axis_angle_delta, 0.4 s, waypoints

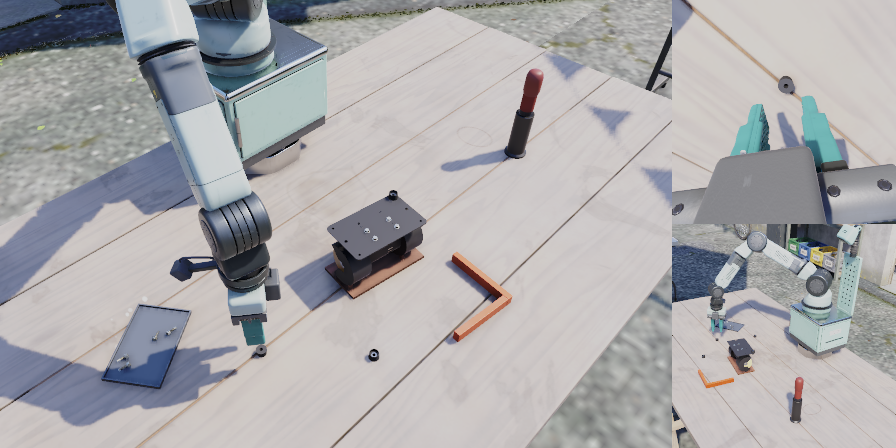R 419 -343 72, 0 1 -100, 80 -60 -1, 32. Camera 879 -612 814, -51 49 -71, 70 71 -1

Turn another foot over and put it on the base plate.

position: -0.1 -0.5 -0.3; rotation: -0.44 -0.88 0.19 0.1
